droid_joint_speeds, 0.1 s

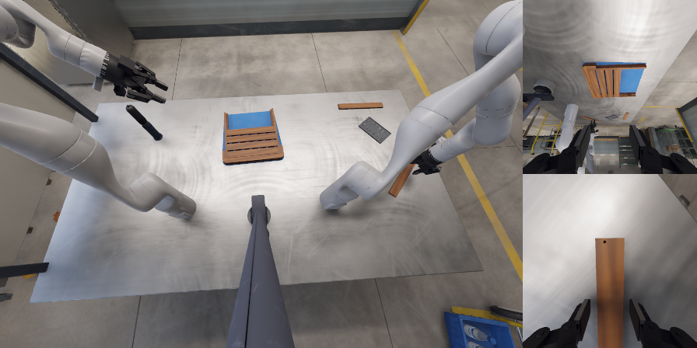R joints -46 46 42 111 -46 41 71, 183 -741 29, 0 0 -100, -70 -72 0, 52. L joints -45 17 -17 99 -34 89 -55, 400 319 341, 0 -71 -70, 100 0 0, 53. Camera -104 -3 800, 36 -2 -93, -6 -100 0

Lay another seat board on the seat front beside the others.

[0.00, 0.01, 0.00, -0.01, 0.00, 0.00, -0.01, 0.73, 0.00, 0.00, 0.00, 0.00, 0.00, 0.00, 0.00, 0.39]
